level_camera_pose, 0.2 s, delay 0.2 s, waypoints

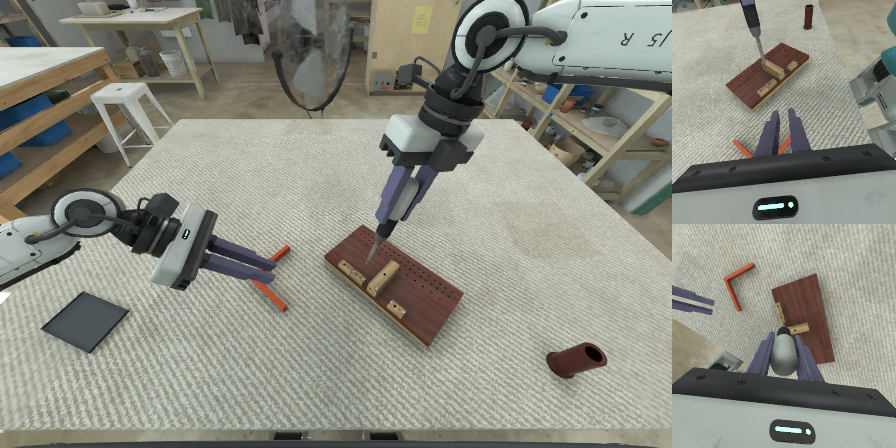R 102 304 299, -20 98 -2, 92 20 34, 34. L -132 399 237, 74 67 6, 7 0 -100, 16. Base. Head 0 48. Camera 554, 0 74 67, 100 0 0
R525576325480598498592520534034 L467600309574567506507500400016 B500500500 E500500

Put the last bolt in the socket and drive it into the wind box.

R534578330499600500594501534000 L467600309573568505507500400016
